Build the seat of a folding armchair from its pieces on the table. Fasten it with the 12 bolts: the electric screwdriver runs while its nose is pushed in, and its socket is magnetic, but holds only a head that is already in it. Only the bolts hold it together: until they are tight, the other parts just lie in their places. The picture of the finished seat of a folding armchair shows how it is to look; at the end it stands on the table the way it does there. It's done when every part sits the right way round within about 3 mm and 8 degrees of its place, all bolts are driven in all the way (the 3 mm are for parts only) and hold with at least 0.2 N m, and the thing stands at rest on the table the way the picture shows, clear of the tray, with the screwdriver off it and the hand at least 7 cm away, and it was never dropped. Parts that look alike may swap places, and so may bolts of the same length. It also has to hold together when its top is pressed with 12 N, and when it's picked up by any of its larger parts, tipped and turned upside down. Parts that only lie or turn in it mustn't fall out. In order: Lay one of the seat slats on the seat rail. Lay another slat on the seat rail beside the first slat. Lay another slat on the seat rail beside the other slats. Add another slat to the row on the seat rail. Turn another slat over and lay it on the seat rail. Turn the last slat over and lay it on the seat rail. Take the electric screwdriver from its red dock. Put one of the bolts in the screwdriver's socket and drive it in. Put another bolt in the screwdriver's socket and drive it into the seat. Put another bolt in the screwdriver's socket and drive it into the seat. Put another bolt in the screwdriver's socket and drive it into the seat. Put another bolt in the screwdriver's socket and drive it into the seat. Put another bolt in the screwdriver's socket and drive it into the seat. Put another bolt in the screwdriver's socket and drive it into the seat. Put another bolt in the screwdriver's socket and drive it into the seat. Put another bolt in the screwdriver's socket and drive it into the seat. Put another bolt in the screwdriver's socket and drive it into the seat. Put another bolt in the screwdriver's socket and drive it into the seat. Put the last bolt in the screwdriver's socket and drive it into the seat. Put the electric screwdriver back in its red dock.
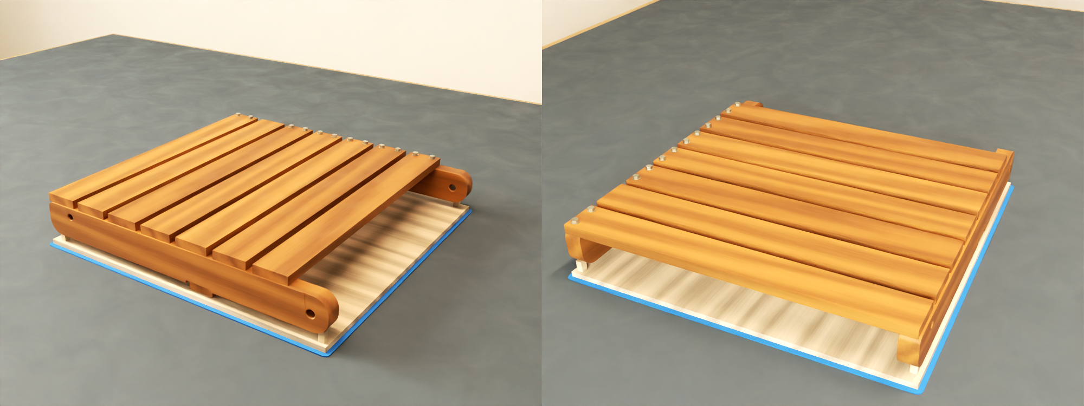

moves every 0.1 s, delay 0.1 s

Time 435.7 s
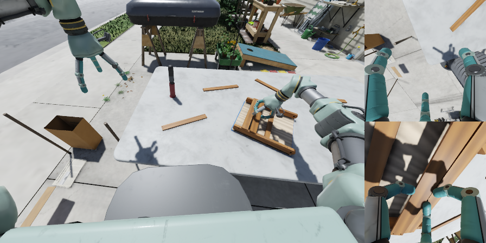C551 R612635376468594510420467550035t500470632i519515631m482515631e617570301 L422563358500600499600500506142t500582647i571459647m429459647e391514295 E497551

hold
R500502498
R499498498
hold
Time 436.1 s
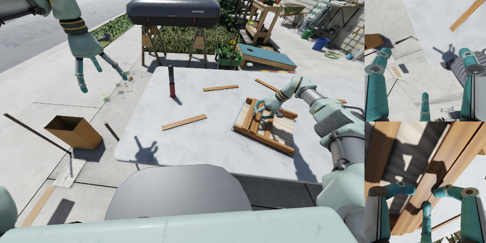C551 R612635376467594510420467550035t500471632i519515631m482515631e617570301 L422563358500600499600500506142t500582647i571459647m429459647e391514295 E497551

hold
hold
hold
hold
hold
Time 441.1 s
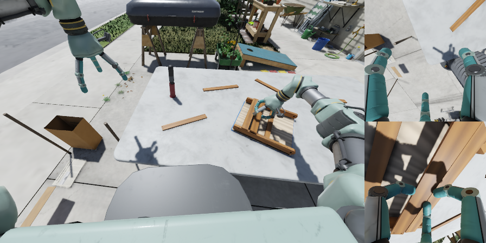C551 R612634376467594510421467552035t500471632i519515631m482515631e617570300 L422563358500600499600500506142t500582647i571459647m429459647e391514295 E497551

R499500498
R499501498
R499501498
R499498498
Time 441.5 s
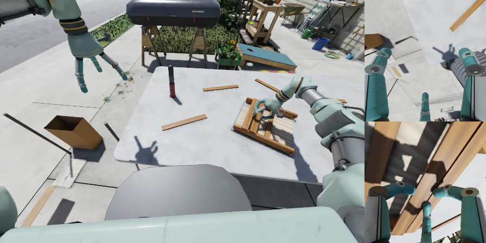C551 R612635376468594510421467551035t500471632i519515631m482515631e617570300 L422563358500600499600500506142t500582647i571459647m429459647e391514295 E497551

hold
hold
hold
hold
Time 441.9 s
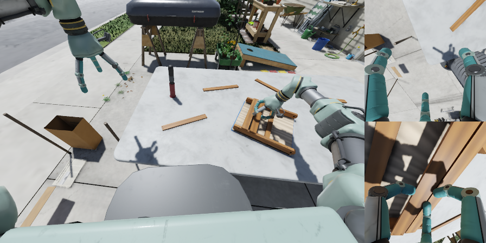C551 R612635376468594510421467552035t500471632i519515631m482515631e617570300 L422563358500600499600500506142t500582647i571459647m429459647e391514295 E497551

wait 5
Ri498495498m502496498
Rt500503500i501498500m498498500
Rt500498502i507501503m492501503
Rt500495503i510503504m489503504
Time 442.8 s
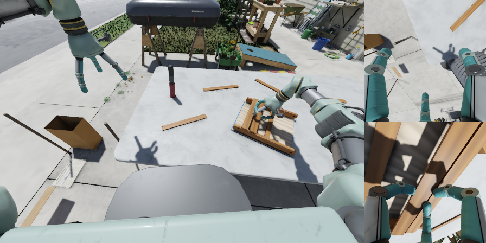C551 R612635376468594510421467552036t500471632i519515632m481516631e617570300 L422563358500600499600500506142t500582647i571459647m429459647e391514295 E497551

Rt500495503i511502504m489503505
Ri506501502m494501503
Rm496500502
Rm496500501
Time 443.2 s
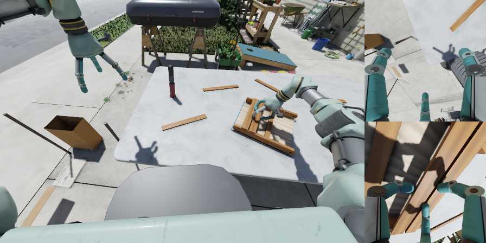C551 R612635376467594510421467552051t500466636i530517636m472517635e617570301 L422563358500600499600500506142t500582647i571459647m429459647e391514295 E497551

Rm496501501
Rm495501502
R498498499
hold
Rm495502502
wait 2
R499499498
Rm496503502
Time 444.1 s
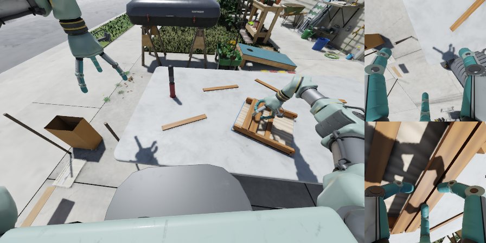C551 R612634376467594510421467552053t500466636i530517636m470516635e617570301 L422563358500600499600500506142t500582647i571459647m429459647e391514295 E497551

hold
hold
hold
hold
Rm497502502
hold
hold
Rm498503501
hold
hold
R498499499
Rm498502501
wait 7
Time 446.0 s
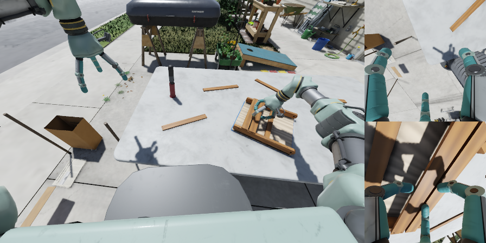C551 R612634376467594510421467552053t500466636i530517636m470517636e617570300 L422563358500600499600500506142t500582647i571459647m429459647e391514295 E497551

Rm498502502
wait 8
Rm499502501
Rm498502502
R499498498
R499496497t500499501i501501501m497503503
R499493498m497503503
R499491498t500499501i501501501
R499490499m499500501
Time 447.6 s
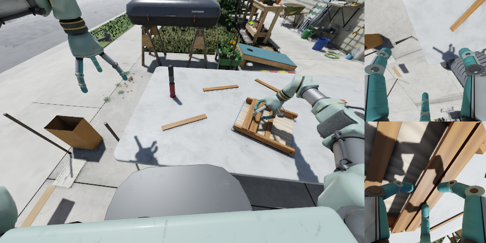C551 R612633376467594510421467552056t500465636i531518637m468519638e618569300 L422563358500600499600500506142t500582647i571459647m429459647e391514295 E497551

R499488498m501499499
R498484498m502498498
R494483494499500498500t500499502i501501502m500499500
R485486485498500494500t500498502
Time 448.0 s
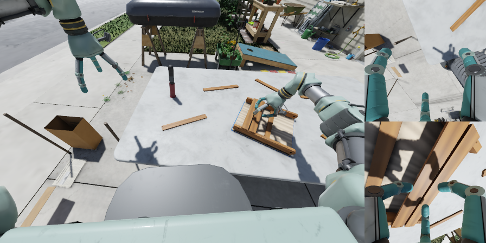C551 R612629376467594510421467551056t500464637i531518637m468519638e619567299 L422563358500600499600500506142t500582647i571459647m429459647e391514295 E497551

R475490475497500489500t500497503i502501503m498501503
R468494468496501486500
R466496466495501485500t500498503i503501504m498501504
R466498466495500485500i502501502
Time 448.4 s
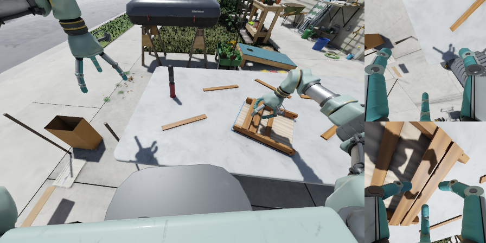C551 R605626368480598507418479553061t500461640i533519640m466519640e625565293 L422563358500600499600500506142t500582647i571459647m429459647e391514295 E497551

R469497470495500487500i502501502m499501502
R477498477496500490500
R485498484497500494500t500499501i500500501
R493499491
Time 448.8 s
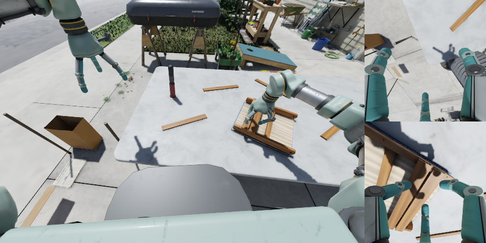C551 R594626357497600502416497554065t500460642i536521643m465520643e627564292 L422563358500600499600500506142t500582647i571459647m429459647e391514295 E497551

hold
R500498498500500500500
R500498499
hold
hold
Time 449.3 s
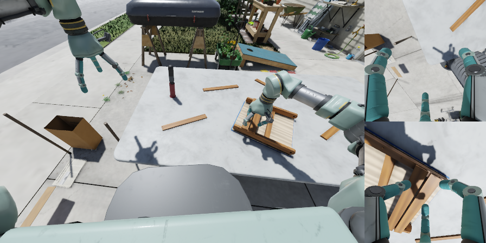C551 R592626355500600500416500554066t500459643i535520643m465521643e626563292 L422563358500600499600500506142t500582647i571459647m429459647e391514295 E497551

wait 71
R498498499500499500500
R495497500500495500500
R490494502500489500500t500501499i500500499
R482490506500479500500
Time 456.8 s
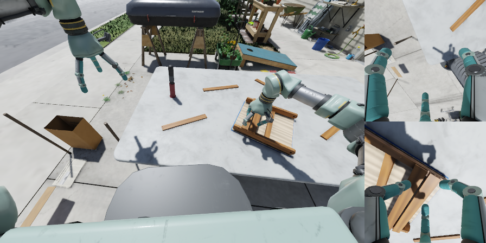C551 R591625355500600500414500551066t500459643i535520643m465521643e626563292 L422563358500600499600500506142t500582647i571459647m429459647e391514295 E497551

R475486509500471500500m501500499
R470484511500466499500
R468485512500464499500t500500499i499500499m501499499
R466487513500463500500
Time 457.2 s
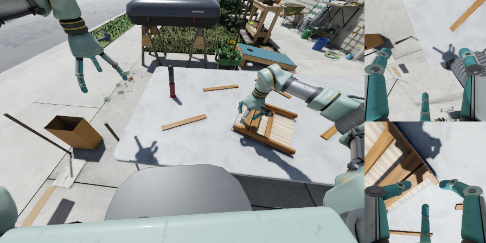C551 R582621359500600500401500515064t500460642i535520642m466520642e622561298 L422563358500600499600500506142t500582647i571459647m429459647e391514295 E497551

R466490512500463500500t500501499i499499499m500499499
R466492511500463500500
R467494510500463500500m500500499
R467497510500463500500
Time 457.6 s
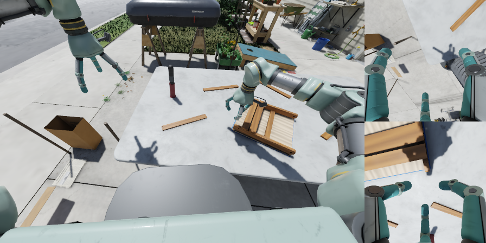C551 R570618363500600499406500466062t500461641i534519641m466519641e614557306 L422563358500600499600500506142t500582647i571459647m429459647e391514295 E497551

R468499510500463500500i499500499m501500499
R468502511500463500500t500501499
R469504512500463500500
R469506512500463500500
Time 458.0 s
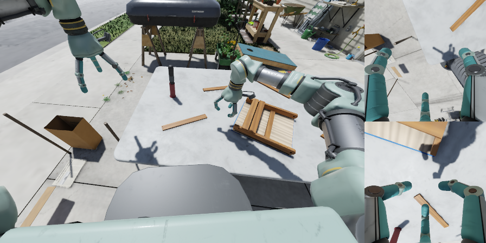C551 R558618367501600499433500426061t500462640i533519640m467519640e605555313 L422563358500600499600500506142t500582647i571459647m429459647e391514295 E497551

R469508510500462500500
R468511509500462500500
R468514509500463500500
R468516510500463500500
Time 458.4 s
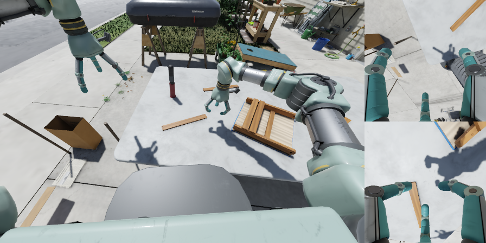C551 R546622372501600499477499403060t500462640i533519640m467519640e594555320 L422563358500600499600500506142t500582647i571459647m429459647e391514295 E497551

R468518510501464500500i500500499m500500499
R468519509501465501500
R471521506500470501500
R478524502500482500500
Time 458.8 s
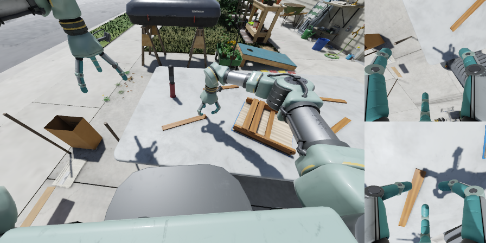C551 R534629376501600499524499403060t500462640i533519639m467519639e582558324 L422563358500600499600500506142t500582647i571459647m429459647e391514295 E497551

R486525499501493500500
R493520498
R496512498
hold
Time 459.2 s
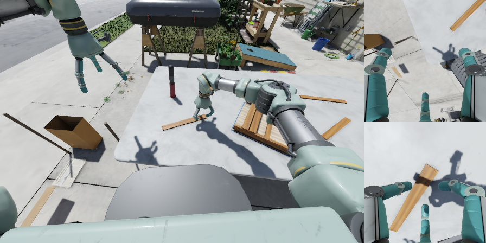C551 R529638376501600499534499406060t500462640i533519639m467519639e575563326 L422563357500600499600500506142t500582647i571459647m429459647e391514295 E497551

hold
hold
hold
R501499499
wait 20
R498499497
R494500496
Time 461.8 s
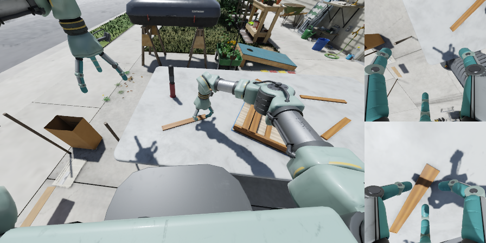C551 R528639376501600500534499406060t500462640i533519639m467519639e574564326 L422563358500600499600500506142t500582647i571459647m429459647e391514295 E497551

R485501493
R477501489
R469501486500499500500
R464502485
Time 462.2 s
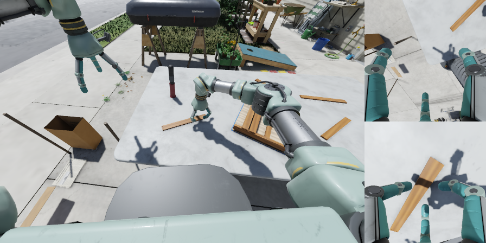C551 R523640374501600500534499406060t500462640i533519639m467519639e571565326 L422563357500600499600500506142t500582647i571459647m429459647e391514295 E497551

R461502485
R463503486
R473504490
R485506494
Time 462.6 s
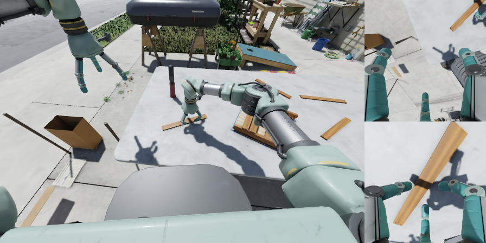C551 R509641369501600500535499406060t500462640i533519639m467519639e563566327 L422563358500600499600500506142t500582647i571459647m429459647e391514295 E497551

R495506497
R500505498
hold
hold
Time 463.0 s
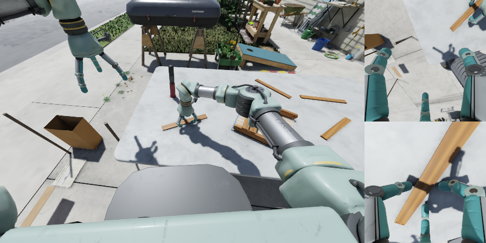C551 R505644368501600500535499406060t500462640i533519639m467519639e559568327 L422563358501600499600500506142t500582647i571459647m429459647e391514295 E497551

hold
hold
hold
R501499499
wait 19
R502500499
R502501499
R502502499
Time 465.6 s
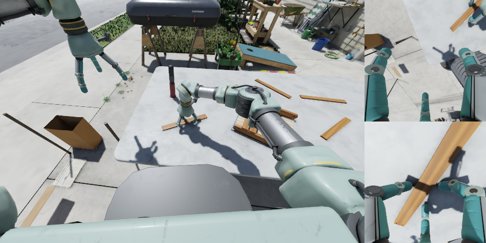C551 R505644368501600500535499406060t500462640i533519639m467519639e559568327 L422563358501600499600500506142t500582647i571459647m429459647e391514295 E497551

hold
R501501498
R501501498
R501502498
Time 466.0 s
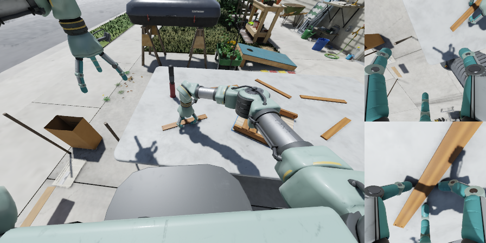C551 R505645368501600500535499406060t500462640i533519639m467519639e559569327 L422563358501600499600500506142t500582647i571459647m429459647e391514295 E497551

R501502499
R501499499
hold
hold
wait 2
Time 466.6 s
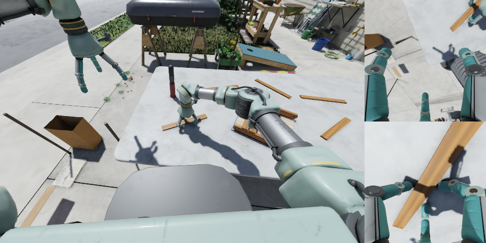C551 R506646368501600500535499406060t500462639i533519639m467519639e559569327 L422563358501600499600500506142t500582647i571459647m429459647e391514295 E497551

hold
hold
Rt500499499
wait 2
Rt500502499i498499497m502499497
R501499499t500503500i498499500m502499500
R501501499t500505499i495497499m506497499
R501502499t500507498i492495498m508495498
R501502499t500505498
R501502499t500504499i495497498m505497498
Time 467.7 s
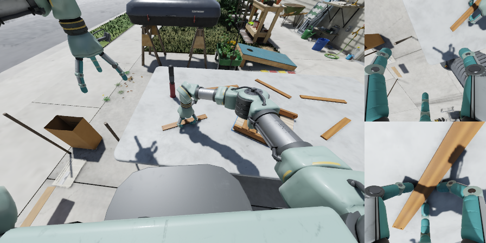C551 R506647368501600500535499406052t500466638i529517638m471517638e559570327 L422563358501600499600500506142t500582647i571459647m429459647e391514295 E497551

R501503498t500503499i497498498m503498498
R501503498
R501503497t500506496i493495492m507495492
R501503497t500510494i493495493m507495493
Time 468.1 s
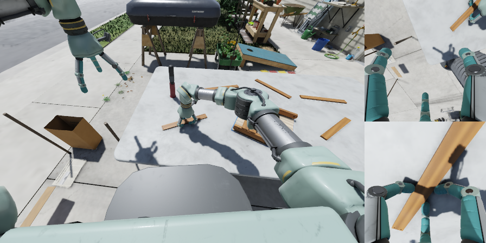C551 R505647368501600500535500406042t500468636i524514635m477514635e559570327 L422563358501600499600500506142t500582647i571459647m429459647e391514295 E497551

hold
R501498497i497496498m503496498
R501495497i498496499m502495499
R501491497
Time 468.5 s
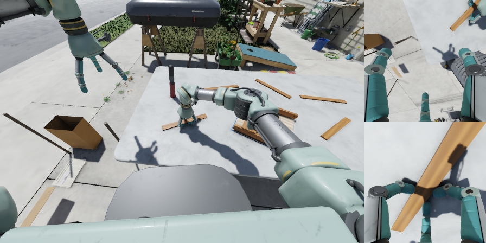C551 R505648368501600500535499406036t500469634i519514631m481514631e559570326 L422563358500600499600500506142t500582647i571459647m429459647e391514295 E497551

R501488498i498495498m503495498
R501482498
R501477499
R501481499
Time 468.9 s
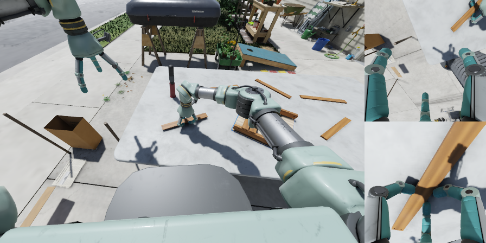C551 R505644367501600500535499406036t500470633i519515631m481515632e560568327 L422563357500600499600500506142t500582647i571459647m429459647e391514295 E497551

hold
R501496499
R501498499
hold
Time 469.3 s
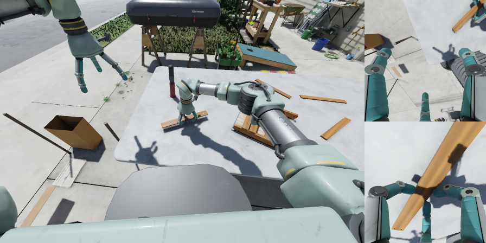C551 R505640367501600500535499406036t500470633i519515631m481515632e561565327 L422563358501600499600500506142t500582647i571459647m429459647e391514295 E497551

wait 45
R501496499
R502490499
R509483498500504501500
R524478495501516502500
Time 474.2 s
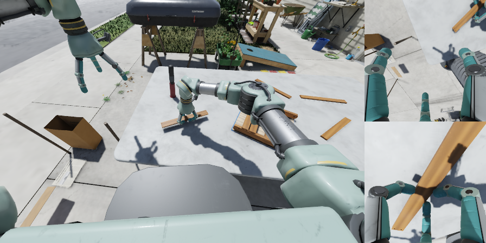C551 R505639367501600500535499406036t500470633i519515631m481515632e561564327 L422563357501600499600500506142t500582647i571459647m429459647e391514295 E497551

R539475492501527503500
R548474490501534503500
R552474490500536503500
R554477490500537503500
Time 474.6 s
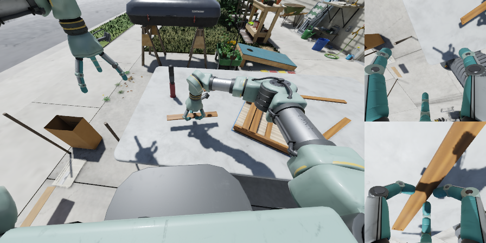C551 R517630365498600501506501400036t500470633i519515631m481515632e576560326 L422563357501600499600499506142t500582647i571459647m429459647e391514295 E497551

R557480490500537504500
R558482491500537504500t500507497
R559483491499538504500
R558485490498538504500
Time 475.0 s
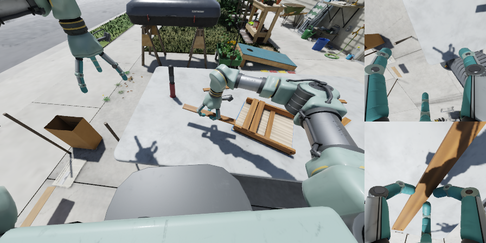C551 R538622362494600504458501409036t500470633i519515631m481515632e598559317 L422563358501600499600500506142t500582647i571459647m429459647e391514295 E497551

R557487489498538505500
R556489488498538505500
R555491488498538505500
R555493488498538505500
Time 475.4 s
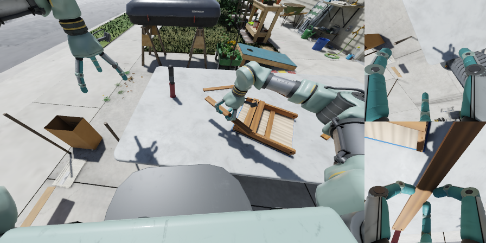C551 R559618359490599505419495441036t500470633i519515631m481515632e615559305 L422563358500600499600500506142t500582647i571459647m429459647e391514295 E497551

R555496489497538506500
R554500489497538506500
R554504489496537506500
R555507489496537506500
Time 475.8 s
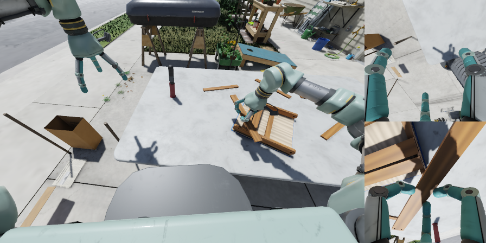C551 R580616355486599508402487488036t500470633i519515631m481515632e627560291 L422563358500600499600500506142t500582647i571459647m429459647e391514295 E497551

R556508490496537506500
R553509490496538506500
R545511490496533506500
R529516493498520503500
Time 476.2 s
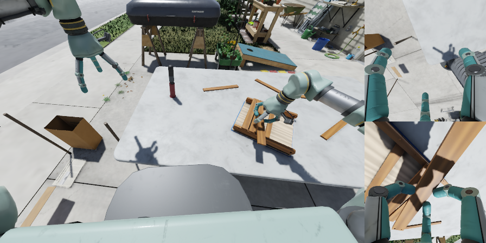C551 R601620352482598510409480537036t500470633i519515631m481515631e635561279 L422563358500600499600500506142t500582647i571459647m429459647e391514295 E497551

R514519496
R503516499500501500500
R499510499
R498504499
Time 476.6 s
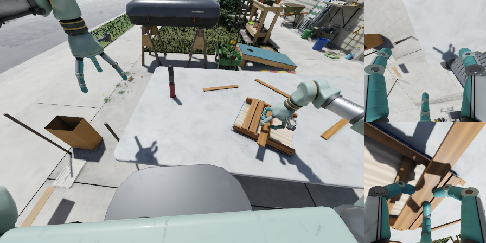C551 R609627351481598512418478553036t500470633i519515631m481515631e636563275 L422563358500600499600500506142t500582647i571459647m429459647e391514295 E497551

hold
hold
hold
hold
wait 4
